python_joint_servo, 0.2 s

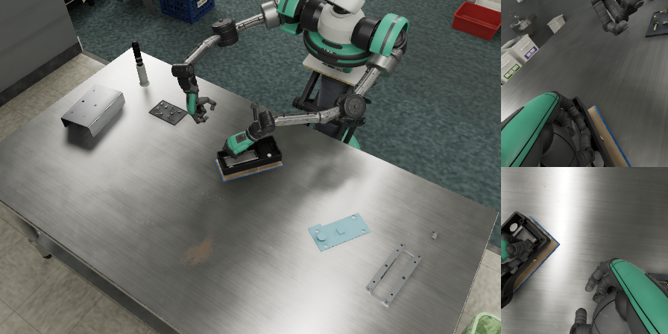R joints 81 43 -59 61 85 -100 47, 568 -273 145, -57 50 -66, 63 -25 -74, 16, tips 18 25 106, 17 68 107, 6 44 74, -10 40 66, -21 39 60. L joints 66 -2 -52 55 49 -58 1, 618 -127 52, -9 -15 -99, -74 67 -3, 0, tips 17 -36 105, 18 -57 107, 7 -43 68, -10 -41 60, -21 -40 55. Torso joints 208. Base. Camera 1529 556 1349, -53 -35 -77, -55 83 -1
right.servo_j([1.421, 0.754, -1.032, 1.072, 1.480, -1.741, 0.822])
right.gripper.move(0.016)
right.move_thumb(0.018, 0.025, 0.106)
right.move_index(0.017, 0.068, 0.107)
right.move_middle(0.006, 0.044, 0.074)
right.move_ring(-0.010, 0.040, 0.066)
right.move_little(-0.021, 0.039, 0.060)
left.servo_j([1.159, -0.034, -0.903, 0.965, 0.864, -1.021, 0.024])
left.gripper.move(0.000)
left.move_thumb(0.017, -0.036, 0.105)
left.move_index(0.018, -0.057, 0.107)
left.move_middle(0.007, -0.043, 0.068)
left.move_ring(-0.010, -0.041, 0.060)
left.move_little(-0.021, -0.040, 0.055)
torso.move(0.208)
base.move(0.000, 0.000, 0.000)

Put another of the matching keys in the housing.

right.servo_j([1.422, 0.752, -1.033, 1.069, 1.480, -1.741, 0.821])
right.move_thumb(0.018, 0.026, 0.106)
right.move_middle(0.006, 0.043, 0.074)
right.move_little(-0.021, 0.039, 0.059)
left.servo_j([1.156, -0.038, -0.904, 0.953, 0.863, -1.012, 0.018])
left.move_thumb(0.018, -0.037, 0.105)
left.move_index(0.018, -0.057, 0.106)
left.move_middle(0.006, -0.044, 0.069)
left.move_ring(-0.010, -0.041, 0.061)
left.move_little(-0.021, -0.040, 0.056)
